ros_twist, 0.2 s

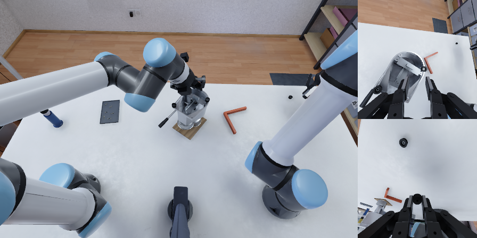R 530 -615 139, -31 46 -83, -67 -73 -16, 18. L 401 -38 296, 34 -38 -86, -11 -92 37, 34. Camera -91 2 850, 53 2 -85, 3 -100 0

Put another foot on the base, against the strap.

right_twist: {linear: {x: -0.023, y: 0.173, z: 0.095}, angular: {x: 0.69, y: 0.19, z: 0.47}}
right_gripper: {position: 0.010}
left_twist: {linear: {x: 0.030, y: -0.165, z: 0.070}, angular: {x: -0.88, y: -0.75, z: -0.21}}
left_gripper: {position: 0.034}
